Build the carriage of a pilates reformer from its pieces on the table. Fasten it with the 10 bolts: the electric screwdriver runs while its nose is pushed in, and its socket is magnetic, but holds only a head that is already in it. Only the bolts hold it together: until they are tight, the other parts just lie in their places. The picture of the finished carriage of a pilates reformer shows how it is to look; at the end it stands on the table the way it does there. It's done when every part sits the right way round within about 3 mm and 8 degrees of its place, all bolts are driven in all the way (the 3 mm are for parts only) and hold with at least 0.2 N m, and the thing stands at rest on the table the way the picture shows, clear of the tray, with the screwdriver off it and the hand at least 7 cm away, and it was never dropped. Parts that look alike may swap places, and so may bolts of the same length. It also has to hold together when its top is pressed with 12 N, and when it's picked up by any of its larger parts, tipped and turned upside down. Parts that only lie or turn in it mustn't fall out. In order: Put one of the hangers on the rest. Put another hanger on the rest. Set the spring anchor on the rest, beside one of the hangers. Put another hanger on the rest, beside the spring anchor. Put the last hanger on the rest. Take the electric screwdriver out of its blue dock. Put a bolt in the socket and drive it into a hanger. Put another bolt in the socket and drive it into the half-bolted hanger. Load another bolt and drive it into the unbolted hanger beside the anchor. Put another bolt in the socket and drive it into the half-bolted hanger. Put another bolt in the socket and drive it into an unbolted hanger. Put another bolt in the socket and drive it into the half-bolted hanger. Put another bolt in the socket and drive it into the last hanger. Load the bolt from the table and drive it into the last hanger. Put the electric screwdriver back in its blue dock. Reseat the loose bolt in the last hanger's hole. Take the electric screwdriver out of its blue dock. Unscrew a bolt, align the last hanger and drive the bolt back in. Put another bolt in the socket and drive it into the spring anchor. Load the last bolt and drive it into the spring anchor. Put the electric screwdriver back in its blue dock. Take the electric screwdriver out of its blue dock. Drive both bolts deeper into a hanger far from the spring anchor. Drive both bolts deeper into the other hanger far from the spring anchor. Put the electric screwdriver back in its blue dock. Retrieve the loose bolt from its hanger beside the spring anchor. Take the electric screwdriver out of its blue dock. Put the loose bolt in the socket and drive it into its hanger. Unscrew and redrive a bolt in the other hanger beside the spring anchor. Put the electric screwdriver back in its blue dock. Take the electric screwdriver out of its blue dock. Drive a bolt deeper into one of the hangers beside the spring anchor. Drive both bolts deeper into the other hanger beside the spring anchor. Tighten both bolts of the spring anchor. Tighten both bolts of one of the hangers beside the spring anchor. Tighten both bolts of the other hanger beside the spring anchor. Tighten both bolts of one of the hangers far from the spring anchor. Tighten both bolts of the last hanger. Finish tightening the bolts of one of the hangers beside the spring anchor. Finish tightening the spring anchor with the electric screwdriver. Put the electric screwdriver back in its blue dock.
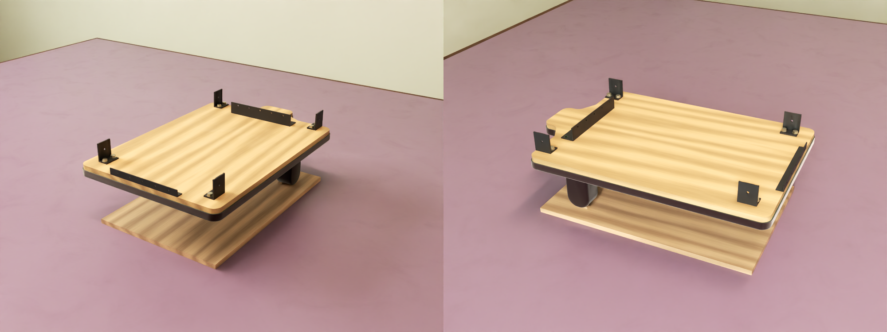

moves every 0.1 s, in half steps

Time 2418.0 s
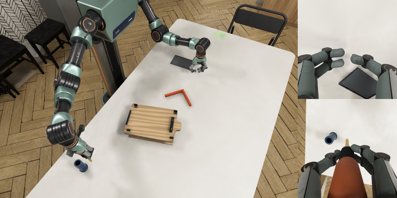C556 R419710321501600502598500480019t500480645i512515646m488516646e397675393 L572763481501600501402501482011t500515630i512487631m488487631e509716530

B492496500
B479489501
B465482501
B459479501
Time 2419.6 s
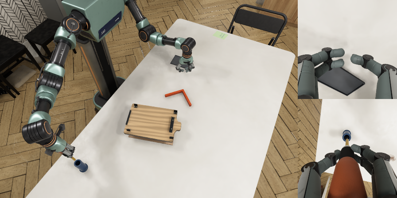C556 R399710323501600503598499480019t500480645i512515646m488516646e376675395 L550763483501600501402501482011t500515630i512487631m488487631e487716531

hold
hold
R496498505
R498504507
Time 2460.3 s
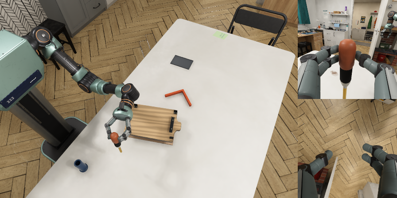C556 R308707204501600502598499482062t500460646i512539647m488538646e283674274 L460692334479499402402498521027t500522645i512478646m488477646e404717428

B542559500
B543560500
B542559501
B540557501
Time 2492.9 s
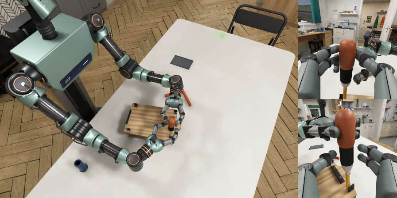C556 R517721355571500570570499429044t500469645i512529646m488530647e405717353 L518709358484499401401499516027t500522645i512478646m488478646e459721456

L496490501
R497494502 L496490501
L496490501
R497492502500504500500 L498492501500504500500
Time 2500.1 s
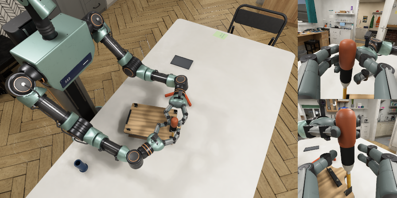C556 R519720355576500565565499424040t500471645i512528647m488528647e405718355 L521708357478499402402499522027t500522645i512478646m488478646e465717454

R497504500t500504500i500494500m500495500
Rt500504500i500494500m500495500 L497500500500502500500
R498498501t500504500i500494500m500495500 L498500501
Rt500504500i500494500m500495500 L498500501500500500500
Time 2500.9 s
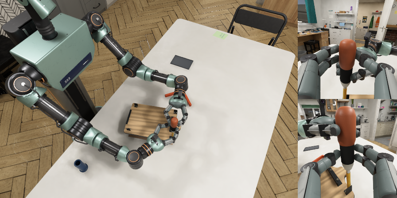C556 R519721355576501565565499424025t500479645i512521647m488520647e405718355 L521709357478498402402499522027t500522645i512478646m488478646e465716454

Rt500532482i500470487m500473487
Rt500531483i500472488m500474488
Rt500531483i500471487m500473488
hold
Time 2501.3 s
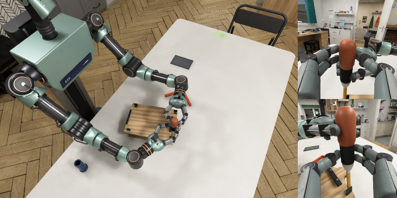C556 R519721355576500565565499424023t500480644i512520646m488519646e405718355 L521709357478498403403499522027t500522645i512478646m488478646e465716454

hold
Rt500531484
hold
hold
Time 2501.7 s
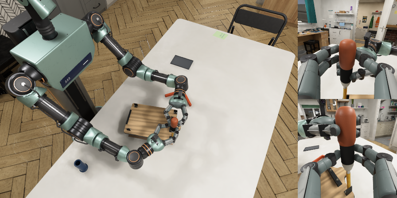C556 R519721355576501565565499424023t500480644i512520646m488519646e405718355 L521709357478498403403499522027t500522645i512478646m488478646e465716454

hold
hold
Ri500471488
hold
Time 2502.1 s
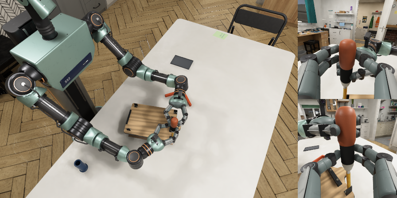C556 R519721355576501565565499424023t500480644i512520647m488519646e405718355 L521709357478498403403499522027t500522645i512478646m488478646e465716454

hold
hold
hold
hold
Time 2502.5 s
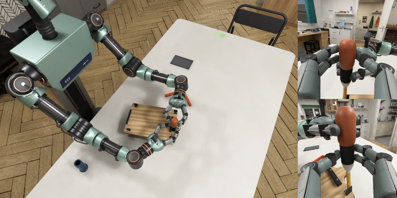C556 R519721355576500565565499424023t500480644i512520647m488519646e405718355 L521709357478498402402499522027t500522645i512478646m488478646e465716454

hold
hold
hold
hold
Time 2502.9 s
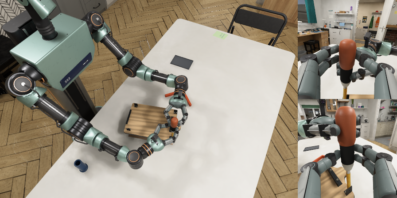C556 R519721355576500565565499424023t500480644i512520647m488519646e405718355 L521709357478498402402499522027t500522645i512478646m488478646e465716454

hold
hold
hold
hold
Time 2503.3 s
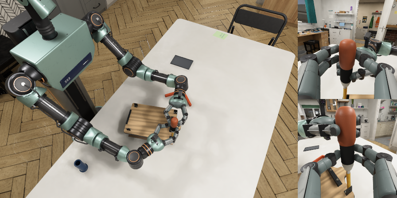C556 R519721355576500565565499424023t500480644i512520647m488519646e405718355 L521709357478498402402499522027t500522645i512478646m488478646e465716454

hold
hold
hold
hold
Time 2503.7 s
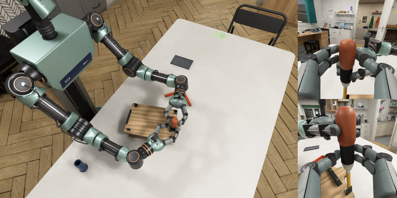C556 R519721355576500565565499424023t500480644i512520647m488519646e405718355 L521709357478498402402499522027t500522645i512478646m488478646e465716454

hold
hold
hold
hold
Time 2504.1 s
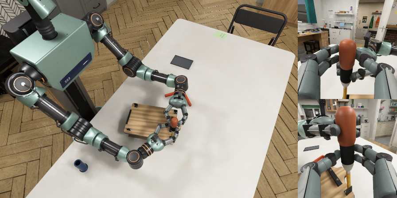C556 R519721355576500565565499424023t500480644i512520647m488519646e405718355 L521709357478498402402499522027t500522645i512478646m488478646e465716454

hold
hold
hold
hold
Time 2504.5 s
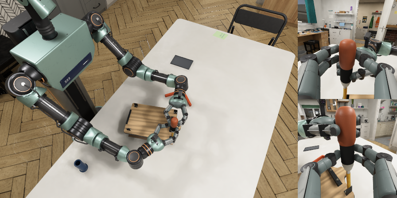C556 R519721355576500565565499424023t500480644i512520647m488519646e405718355 L521709357478498402402499522027t500522645i512478646m488478646e465716454

hold
hold
hold
hold
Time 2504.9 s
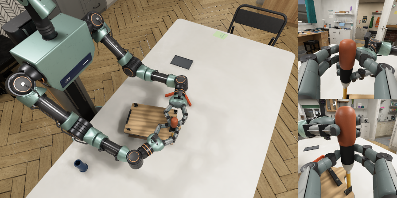C556 R519721355576500565565499424023t500480644i512520647m488519646e405718355 L521708357478498402402499522027t500522645i512478646m488478646e465716454

hold
hold
hold
hold
hold
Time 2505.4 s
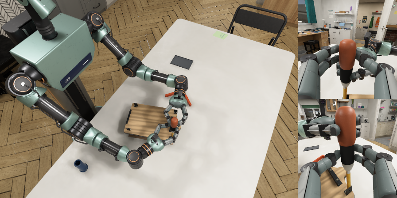C556 R519721355576500565565499424023t500480644i512520647m488519646e405718355 L521708357478498402402499522027t500522645i512478646m488478646e465716454

hold
hold
hold
hold
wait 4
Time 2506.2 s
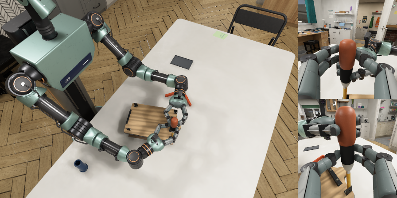C556 R519721355576500565565499424023t500480644i512520647m488519646e405718355 L521708357478498402402499522027t500522645i512478646m488478646e465716454

hold
hold
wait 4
R498502501 L498504501
R498506501 L497508500
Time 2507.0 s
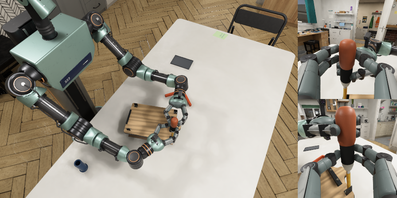C556 R519721355576500565565499424023t500480644i512520647m488519646e405718355 L521709357478498402402499522027t500522645i512478646m488478646e465716454

R498508501 L497512500
R497510500 L497514500
R498508501
Rm500473487 L498508501
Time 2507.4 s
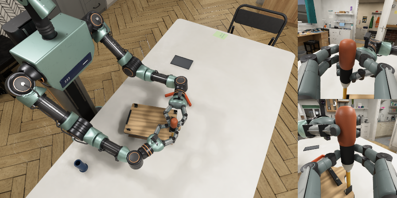C556 R519723355576500565565499424023t500480644i512520647m488519646e405718355 L521710357478498403402499522027t500522645i512478646m488478646e465716454

hold
hold
hold
hold
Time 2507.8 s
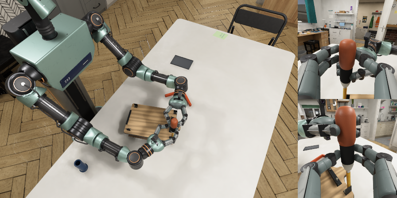C556 R519723355576500565565499424023t500480644i512520647m488519646e405718355 L521711357478498402402499522027t500522645i512478646m488478646e465716454

R497494500 L498498501
R497490500 L500494500
R498488501 L500492500
Rt500530484 L498494501
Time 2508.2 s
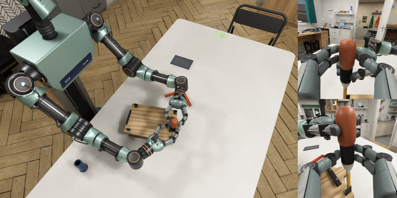C556 R519722355576501565565499424023t500480644i512520647m488519646e405718355 L521710357478499403403499522027t500522645i512478646m488478646e465716454

R497492502
hold
hold
hold
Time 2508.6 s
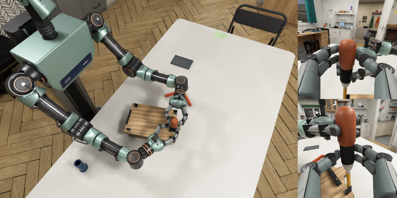C556 R519722355576501565565499424023t500480644i512520647m488519646e405718355 L521710357478499403403499522027t500522645i512478646m488478646e465716454

hold
hold
R496496501 L497500500
R496500501 L497504500
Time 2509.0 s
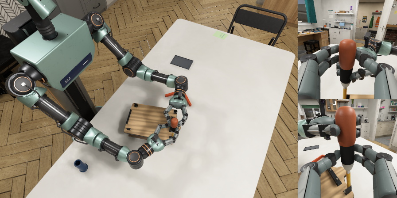C556 R519722355576501565565499424023t500480644i512520647m488519646e405718355 L521710357478499403403499522027t500522645i512478646m488478646e465716454

R496504501 L497508500m500525490
R497508500 L498512501
hold
R497500500 L500504500
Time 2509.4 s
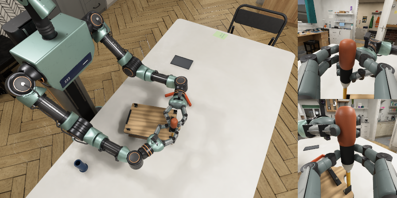C556 R519723355576500565565499424023t500480644i512520647m488519646e405718355 L521711357478498403403499522027t500522645i512478646m488478646e465716454

R497494500 L500498500
R497490500 L500494500
L498494501
R496492501 L498494501
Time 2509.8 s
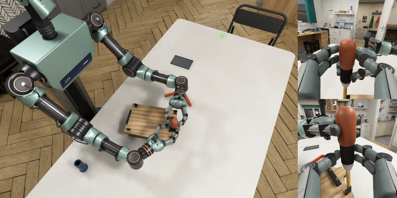C556 R519722355576501565565499424023t500480644i512520647m488519646e405718355 L521710357478499403403499522027t500522645i512478646m488478646e465716454

hold
R496492501
hold
hold
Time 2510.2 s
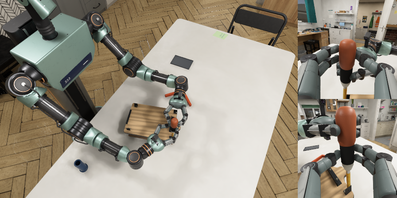C556 R519722355576501565565499424023t500480644i512520647m488519646e405718355 L521710357478499403403499522027t500522645i512478646m488478646e465716454

hold
R496496501 L498498501
R496498501 L498502501
R496502501 L498506501
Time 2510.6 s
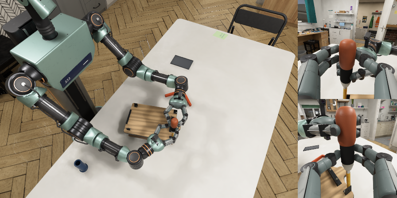C556 R519722355576500565565499424023t500480644i512520647m488519646e405718355 L521710357478498403403499522027t500522645i512478646m488478646e465716454

R497506500i500471487 L498510501
R500508500t500530485 L498512501
R499504498 L498508501
R497498500 L498502501i500527488
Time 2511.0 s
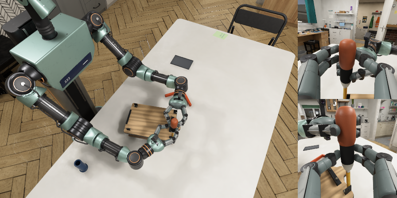C556 R519723355576500565565499424023t500480644i512519647m488519646e405718355 L521711357478498402402499522027t500522645i512478646m488478646e465716454

R499494498 L497496500
R499492498 L497494500
R497490500 L498494501
L498494501
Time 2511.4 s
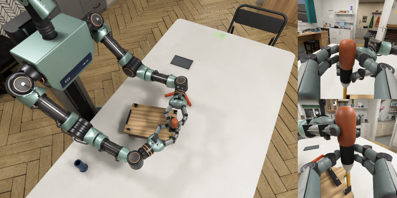C556 R519722355576501565565499424023t500480644i512519647m488519646e405718355 L521710357478499403403499522027t500522645i512478646m488478646e465716454

hold
hold
L497496502
R497494500
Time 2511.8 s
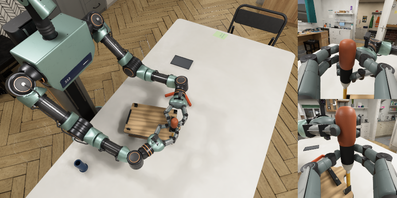C556 R519722355576501565565499424023t500480644i512519647m488519646e405718355 L521710357478499403403499522027t500522645i512478646m488478646e465716454

hold
R497496500
R497500500 L497502502
R497504500 L497506502
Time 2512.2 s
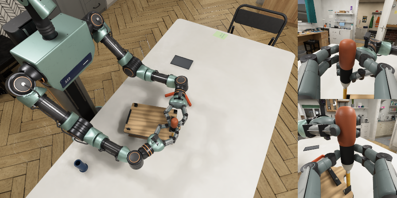C556 R519722355576500565565499424023t500480644i512519647m488519646e405718355 L521710357478499403403499522027t500522645i512478646m488478646e465716454

R496508501 L497510502
R497508500 L498512501
hold
R499498498 L500502500
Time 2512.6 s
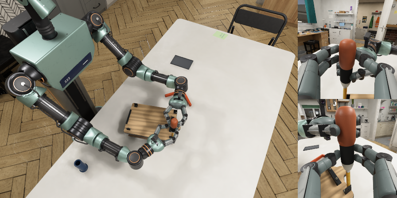C556 R519723355576500565565499424023t500480644i512519647m488519646e405718355 L521711357478498403403499522027t500522645i512478646m488478646e465716454

R497492500 L498496501
R497490500 L498494501
R497490500 L498494501
L498494501
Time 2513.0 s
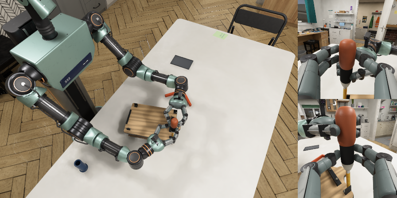C556 R519722355576501565565499424023t500480644i512519647m488519646e405718355 L521710357478499403403499522027t500522645i512478646m488478646e465716454

hold
R496492501
hold
hold
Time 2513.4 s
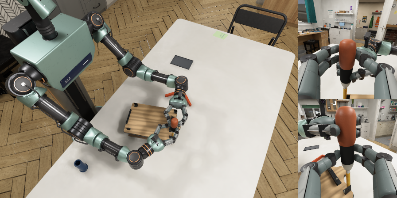C556 R519722355576501565565499424023t500480644i512519647m488519646e405718355 L521710357478499403403499522027t500522645i512478646m488478646e465716454

Rt500529485i500473488m500474488
R497494500502496499500t500515495i500486496m500487496 L497498502500496500500
R498494501502490499500t500499500i500500501m500500501 L496496501500488500500
R497492500499490498500t500498500i500501500m500501500 L496496501500488500500
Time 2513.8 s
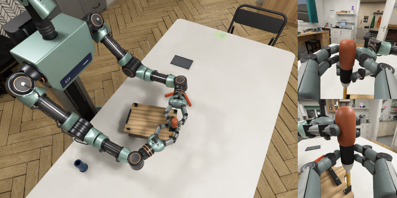C556 R519722355574500568568500426025t500479645i512520647m488520647e406716354 L521710357481499402402499519027t500522645i512478646m488478646e463718455

Rt500498500i500502500m500502500 L496494501
Rt500497500i500503499m500503499
R500496503t500492500i500510499m500509499
Rt500491500i500509499
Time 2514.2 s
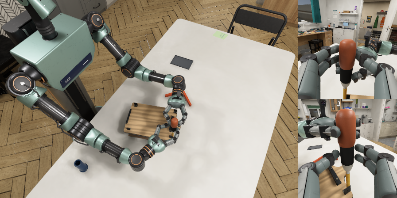C556 R519721355572500569569499428033t500474645i512524647m488524646e407715353 L521709357484499401401498516027t500522645i512478646m488478646e462719455

R498496501t500495500i500506499m500506500 L497494500
R496496501i500502500 L497492500
R496494501 L498490501
L498488501
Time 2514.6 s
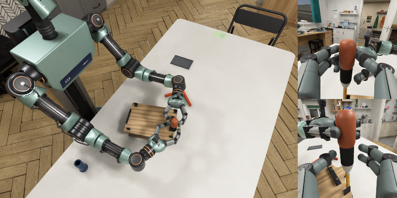C556 R520721355572500569569499428044t500469645i512530647m488530646e407715353 L521709357484499401401498516027t500522645i512478646m488478646e462719455

R497492502 L497486502
R497492502500502500500 L497490502499502498500
R497492502500504500500 L497492502500504500500
R497492502500508500500 L498492501500508500500
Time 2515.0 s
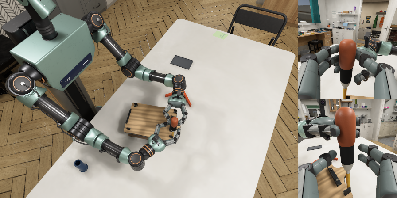C556 R519720355573500568568499427044t500469645i512530647m488530646e407716353 L521708357482499402402499518027t500522645i512478646m488478646e463718455

R497490502500508500500 L498490501500508500500
R497492502500506500500 L498494501500506500500
L498494501
hold
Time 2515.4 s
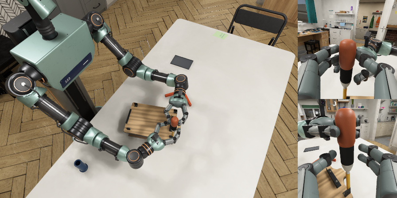C556 R520719355576500565565499424044t500469645i512530647m488530646e405718355 L521707357478499402402499522027t500522645i512478646m488478646e465716454

hold
hold
hold
hold
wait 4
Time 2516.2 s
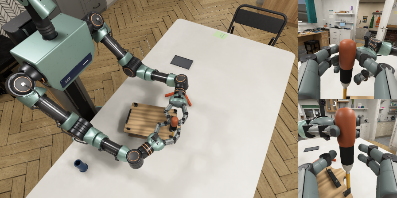C556 R520719355576500565565499424044t500469645i512530647m488530646e405718355 L521707357478499402402499522027t500522645i512478646m488478646e465716454

hold
hold
hold
hold
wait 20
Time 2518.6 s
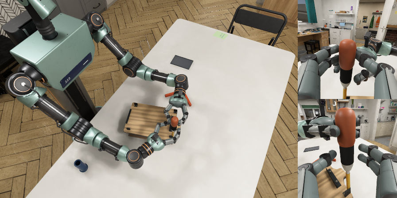C556 R520719355576500565565499424044t500469645i512530647m488530646e405718355 L521707357478499402402499522027t500522645i512478646m488478646e465716454

hold
hold
hold
hold
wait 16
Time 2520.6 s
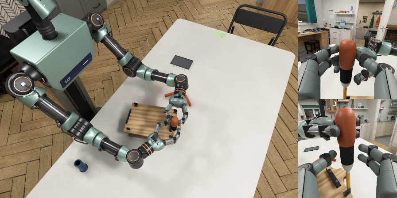C556 R520719355576500565565499424044t500469645i512530647m488530646e405718355 L521707357478499402402499522027t500522645i512478646m488478646e465716454

hold
hold
hold
hold
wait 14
